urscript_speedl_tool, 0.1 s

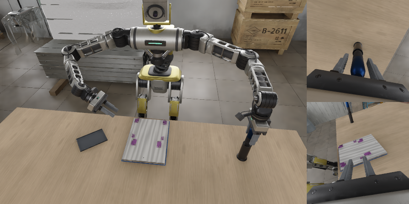R -222 674 746, 80 54 -25, -30 0 -95, 30. L 408 678 571, 0 100 0, 13 0 99, 56. Base. Camera 1590, -2 63 77, 100 3 0

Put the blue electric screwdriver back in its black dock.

speedl(in_tool([0.000, 0.000, 0.000, 0.00, 0.00, 0.00]), a=5) # right
rq_move(185) # right
speedl(in_tool([-0.009, 0.002, -0.181, 0.00, 0.00, 0.00]), a=5) # left
rq_move(120) # left
set_base([0.000, 0.000, 0.00])
